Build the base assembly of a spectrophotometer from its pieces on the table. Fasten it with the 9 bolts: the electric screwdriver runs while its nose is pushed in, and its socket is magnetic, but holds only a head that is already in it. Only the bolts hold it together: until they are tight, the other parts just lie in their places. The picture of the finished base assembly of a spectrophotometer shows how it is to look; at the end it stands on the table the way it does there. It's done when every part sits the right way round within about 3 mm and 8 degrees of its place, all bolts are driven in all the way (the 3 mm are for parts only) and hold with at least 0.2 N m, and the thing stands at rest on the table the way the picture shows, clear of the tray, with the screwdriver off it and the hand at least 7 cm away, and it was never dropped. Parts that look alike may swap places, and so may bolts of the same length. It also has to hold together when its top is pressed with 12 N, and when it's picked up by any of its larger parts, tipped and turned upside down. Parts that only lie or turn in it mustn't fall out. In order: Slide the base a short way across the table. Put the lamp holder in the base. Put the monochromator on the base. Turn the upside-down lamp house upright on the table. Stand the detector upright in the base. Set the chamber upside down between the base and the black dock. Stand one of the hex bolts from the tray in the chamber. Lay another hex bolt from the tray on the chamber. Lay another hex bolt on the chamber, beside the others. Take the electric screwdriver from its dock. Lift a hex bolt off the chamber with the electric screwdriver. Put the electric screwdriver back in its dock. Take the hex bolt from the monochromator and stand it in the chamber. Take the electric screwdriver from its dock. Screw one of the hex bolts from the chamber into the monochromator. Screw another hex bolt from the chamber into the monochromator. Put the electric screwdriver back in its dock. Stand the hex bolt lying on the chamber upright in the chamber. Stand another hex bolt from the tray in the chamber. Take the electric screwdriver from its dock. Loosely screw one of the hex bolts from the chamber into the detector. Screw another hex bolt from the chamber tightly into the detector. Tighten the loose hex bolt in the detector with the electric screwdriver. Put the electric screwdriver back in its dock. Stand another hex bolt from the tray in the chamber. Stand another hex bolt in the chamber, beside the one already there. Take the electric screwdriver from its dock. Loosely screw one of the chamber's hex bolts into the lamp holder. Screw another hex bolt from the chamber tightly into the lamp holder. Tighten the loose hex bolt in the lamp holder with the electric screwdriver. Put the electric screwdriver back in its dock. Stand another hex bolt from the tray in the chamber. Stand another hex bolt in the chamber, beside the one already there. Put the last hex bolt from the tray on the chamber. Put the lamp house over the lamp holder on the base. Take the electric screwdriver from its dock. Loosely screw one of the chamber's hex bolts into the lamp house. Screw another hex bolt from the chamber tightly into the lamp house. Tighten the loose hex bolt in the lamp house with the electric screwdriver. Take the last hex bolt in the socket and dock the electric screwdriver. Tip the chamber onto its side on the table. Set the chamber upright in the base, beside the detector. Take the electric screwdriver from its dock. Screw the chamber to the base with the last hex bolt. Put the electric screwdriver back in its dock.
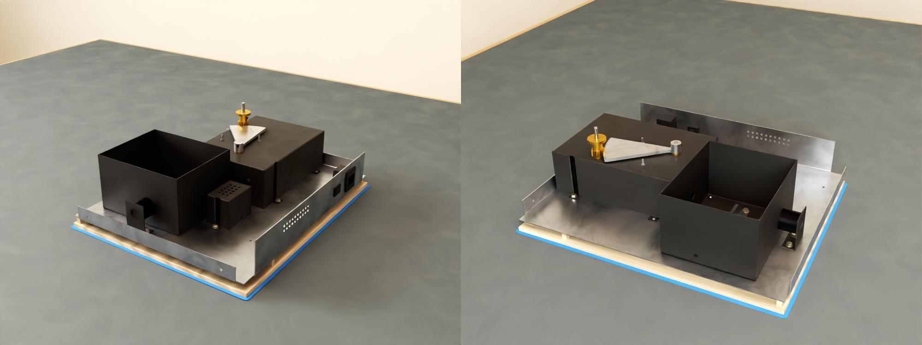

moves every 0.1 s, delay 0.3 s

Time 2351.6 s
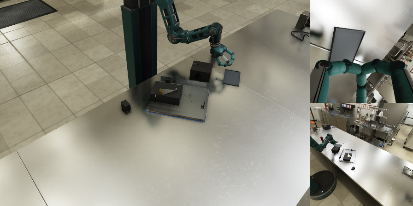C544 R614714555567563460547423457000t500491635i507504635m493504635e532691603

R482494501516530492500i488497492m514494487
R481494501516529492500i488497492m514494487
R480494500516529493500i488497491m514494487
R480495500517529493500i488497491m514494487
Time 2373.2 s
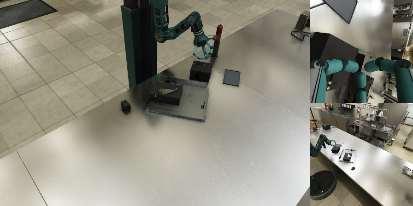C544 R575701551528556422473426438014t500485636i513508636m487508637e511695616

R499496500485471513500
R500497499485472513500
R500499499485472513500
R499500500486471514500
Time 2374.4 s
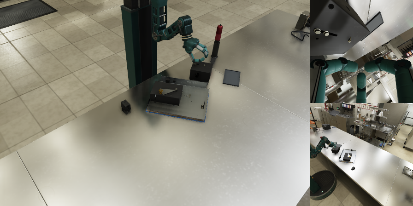C544 R575701552577555468563426523015t500484636i513508636m486508637e510695616

R501505500490472518500
R502504500490472518500
R502504500490472518500
R502504501490472519500
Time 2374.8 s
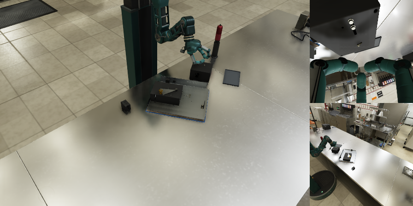C544 R576703552569572490562449560015t500484636i513508636m486508637e515695609

R502504502491472519500
R502504502491472519500
R502504501491472519500
R502503501491472519500
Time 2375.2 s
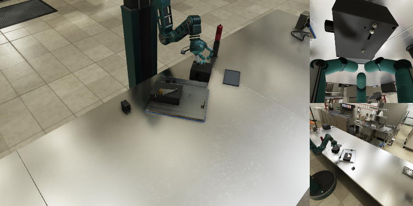C544 R576705553547588504541475588015t500484636i513508636m486508637e522693603

R501503501491473518500
R501503502491475517500
R501503502493479514500
R501502501495484511500
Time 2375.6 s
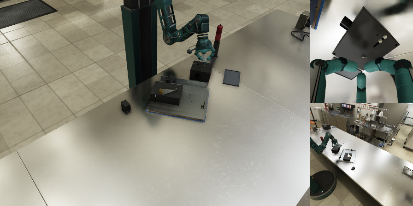C544 R576707553518598506506493600015t500484636i513508636m486508637e528691601

R500501501497491506500
R500500500499497502500
R500500500
hold
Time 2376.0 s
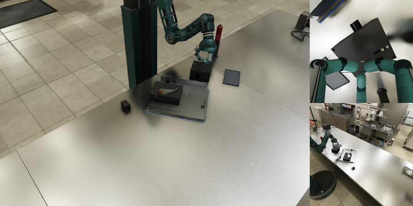C544 R576708554500600500482500598015t500484636i513508636m486508637e530691602

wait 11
R500501500m501499500
R500505500500502500500t500503498i497498498m504498497
R500509500500504500500t500505497i493496496m507496495
R500512501500504500500t500508495i490494493m510494493
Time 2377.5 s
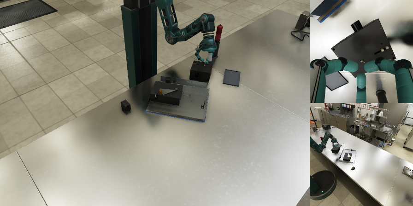C544 R576708554500600500482500598015t500484636i513508636m486508637e530691602

R499513501500504500500t500506497i493496495m507496495
R499511500t500497503i505503504m496502504
R500508500
R500507499i505503504
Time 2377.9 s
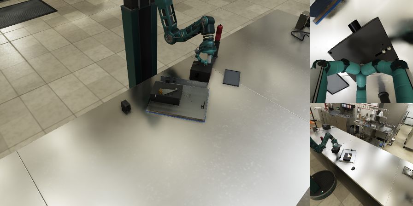C544 R575713554500600500487500599000t500491632i507504632m493504632e529692603

R500507499
R500504500
hold
Rm499501500
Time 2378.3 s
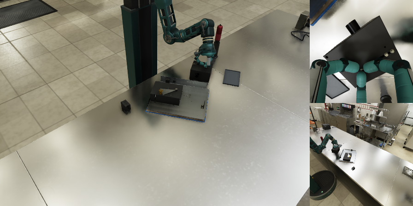C544 R575716554500600500488500599011t500486636i512507636m489507636e527692604

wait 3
Rt500501501i500500501m500500501
Rt500502499i497498498m503498498
Rt500506497i492496495m508496495
Rt500509494i488493491m512493491
Rt500507496i491495494m509495494
Rt500506496i490494493m510494493
